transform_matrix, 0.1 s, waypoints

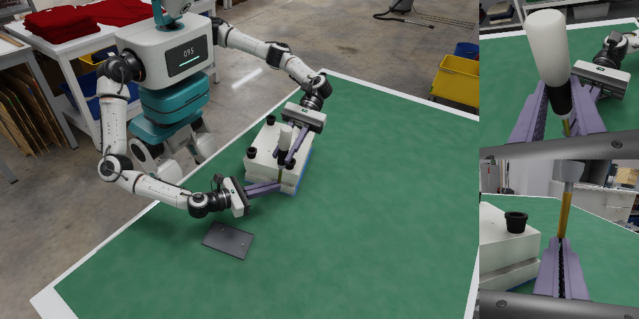R 619 -118 124, 51 86 -8, 86 -51 0, 3. L 625 -115 257, 6 -89 -45, -100 -7 0, 29. Base. Camera 916 -694 840, -45 58 -68, 79 61 0
right matrix: 0.041 0.860 0.508 0.619 0.063 -0.510 0.858 -0.118 0.997 -0.003 -0.076 0.124; gripper: 0.003
left matrix: 0.036 -0.997 0.062 0.625 -0.452 -0.071 -0.889 -0.115 0.891 0.004 -0.454 0.257; gripper: 0.029
base: 0.000 0.000 0.000

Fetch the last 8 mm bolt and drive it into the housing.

right matrix: 0.002 0.860 0.510 0.619 0.001 -0.510 0.860 -0.117 1.000 -0.001 -0.002 0.125; gripper: 0.005
left matrix: 0.027 -0.998 0.052 0.625 -0.460 -0.058 -0.886 -0.115 0.888 0.000 -0.461 0.253; gripper: 0.000
